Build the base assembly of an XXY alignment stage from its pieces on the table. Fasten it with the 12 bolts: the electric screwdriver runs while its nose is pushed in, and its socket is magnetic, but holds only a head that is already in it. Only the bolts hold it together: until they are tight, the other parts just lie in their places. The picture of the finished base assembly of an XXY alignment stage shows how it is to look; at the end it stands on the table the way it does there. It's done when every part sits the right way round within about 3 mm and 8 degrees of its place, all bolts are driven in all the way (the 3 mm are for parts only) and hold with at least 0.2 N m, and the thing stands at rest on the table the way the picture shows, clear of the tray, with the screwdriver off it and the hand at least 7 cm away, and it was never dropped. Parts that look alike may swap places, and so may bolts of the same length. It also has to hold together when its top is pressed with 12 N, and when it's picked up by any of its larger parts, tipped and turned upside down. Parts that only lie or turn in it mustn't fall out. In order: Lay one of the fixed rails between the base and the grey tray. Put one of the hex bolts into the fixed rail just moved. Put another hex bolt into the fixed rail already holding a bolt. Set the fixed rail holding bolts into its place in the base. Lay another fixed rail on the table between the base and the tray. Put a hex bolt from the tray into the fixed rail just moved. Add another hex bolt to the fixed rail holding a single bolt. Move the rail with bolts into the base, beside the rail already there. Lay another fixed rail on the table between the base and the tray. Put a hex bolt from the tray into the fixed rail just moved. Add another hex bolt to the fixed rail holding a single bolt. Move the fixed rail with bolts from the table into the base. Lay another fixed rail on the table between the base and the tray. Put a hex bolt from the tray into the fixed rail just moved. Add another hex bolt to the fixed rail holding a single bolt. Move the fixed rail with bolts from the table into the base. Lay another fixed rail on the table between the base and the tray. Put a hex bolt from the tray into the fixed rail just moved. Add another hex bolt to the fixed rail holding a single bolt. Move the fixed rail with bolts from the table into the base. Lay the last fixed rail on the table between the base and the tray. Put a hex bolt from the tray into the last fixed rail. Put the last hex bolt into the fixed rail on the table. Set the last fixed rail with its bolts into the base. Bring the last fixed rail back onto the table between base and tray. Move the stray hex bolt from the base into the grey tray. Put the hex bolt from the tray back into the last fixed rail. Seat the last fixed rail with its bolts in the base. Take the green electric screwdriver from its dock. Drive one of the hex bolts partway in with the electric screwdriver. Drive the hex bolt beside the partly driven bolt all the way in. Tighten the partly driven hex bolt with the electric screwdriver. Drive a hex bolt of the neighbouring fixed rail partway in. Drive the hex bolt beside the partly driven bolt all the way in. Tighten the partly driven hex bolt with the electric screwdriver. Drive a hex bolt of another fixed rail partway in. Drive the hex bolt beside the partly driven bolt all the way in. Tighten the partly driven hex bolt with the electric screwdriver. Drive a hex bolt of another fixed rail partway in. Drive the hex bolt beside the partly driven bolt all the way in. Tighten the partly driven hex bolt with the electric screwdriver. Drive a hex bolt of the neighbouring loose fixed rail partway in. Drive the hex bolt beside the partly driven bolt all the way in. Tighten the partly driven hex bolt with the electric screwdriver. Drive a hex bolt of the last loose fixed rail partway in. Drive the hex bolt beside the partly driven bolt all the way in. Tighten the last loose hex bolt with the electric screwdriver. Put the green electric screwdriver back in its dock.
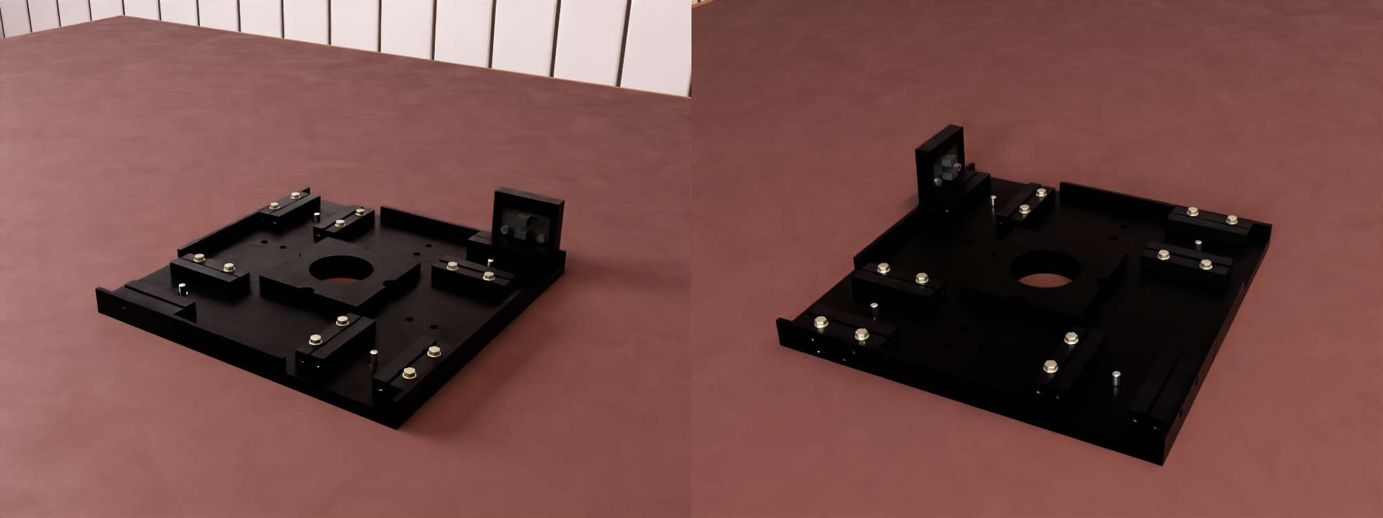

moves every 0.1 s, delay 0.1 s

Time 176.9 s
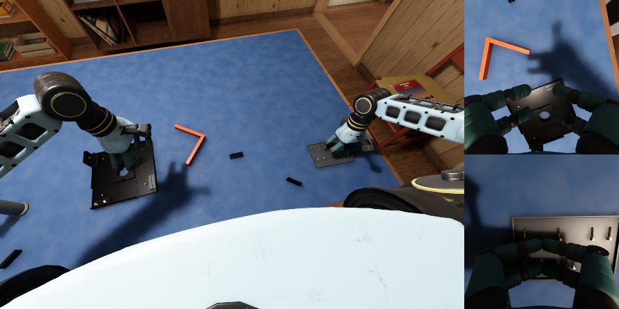C563 R599649328504597477401500483000t519493609i519507609m481506607r481494607e620555277 L440610308520598497487500401026t519521609i519479609m481479609r481521609e380567252

hold
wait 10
R500501498
R500500498
R500497498
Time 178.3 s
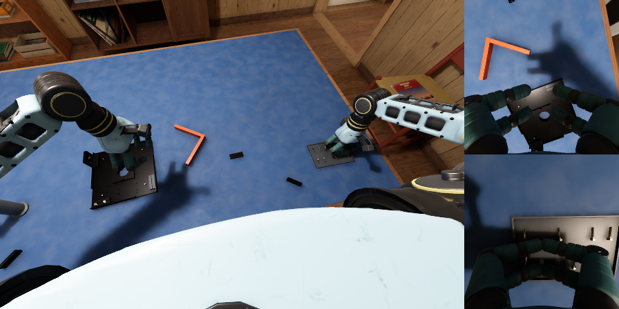C563 R599649328504597477401500483000t519494609i519507609m481505606r481495606e620555277 L440610308520598497487500401026t519521609i519479609m481479609r481521609e380567251

R500494499
R499487499500501500500
R498481499500503500500i500495497m500498499r500502499
R494476499500507500500t500503498m500497499r500503499
